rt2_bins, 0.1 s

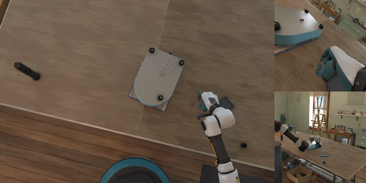R 489 -497 62, 3 17 -98, 97 -23 -1, 2, tips 18 34 106, 18 60 108, 7 43 74, -10 40 66, -21 40 59. Base. Camera 412 -138 1259, 18 -6 -98, -29 -96 0

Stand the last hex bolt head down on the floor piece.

0 128 128 118 128 128 128 251 128 128 128 128 128 128 128 128 128 128 128 128 128 128 128 128 128 128
